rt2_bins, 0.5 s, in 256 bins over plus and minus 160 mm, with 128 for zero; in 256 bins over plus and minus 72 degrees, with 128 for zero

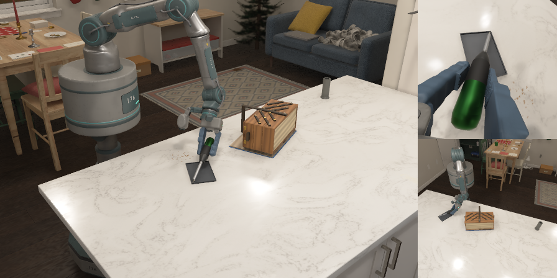R 556 -151 808, 2 -66 -75, -100 -4 1, 36. Base. Camera 1124 -1556 1674, -31 83 -47, 94 35 -1

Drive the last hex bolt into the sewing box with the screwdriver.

0 129 130 129 128 128 127 255 128 128 128
